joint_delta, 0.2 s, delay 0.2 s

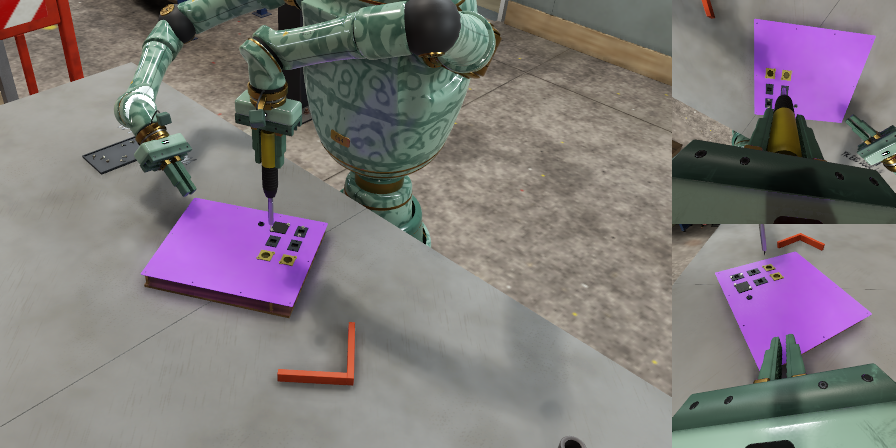R joints 59 50 -73 90 -74 58 -109, 482 -133 86, 0 83 -56, 97 14 21, 8. L joints 130 23 -120 109 137 -79 120, 437 88 254, 0 0 -100, 41 -91 0, 30. Torso joints 304. Base. Camera 1139 922 972, -57 -53 -63, -71 71 4

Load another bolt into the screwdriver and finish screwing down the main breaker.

R585589437528358593438501 L521538483610456537552490 B500500500
